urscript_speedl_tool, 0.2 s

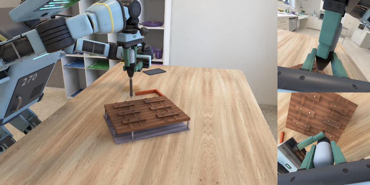R -36 256 964, 0 100 0, -57 1 -82, 36. L -37 283 963, -33 7 -94, -94 0 33, 37. Base. Camera 1286, 0 38 93, 100 1 0

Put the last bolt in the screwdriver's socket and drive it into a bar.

speedl(in_tool([0.000, 0.000, 0.000, 0.00, 0.00, 0.00]), a=5) # right
rq_move(194) # right
speedl(in_tool([0.000, 0.000, 0.000, 0.00, 0.00, 0.00]), a=5) # left
rq_move(193) # left
set_base([0.000, 0.000, 0.00])
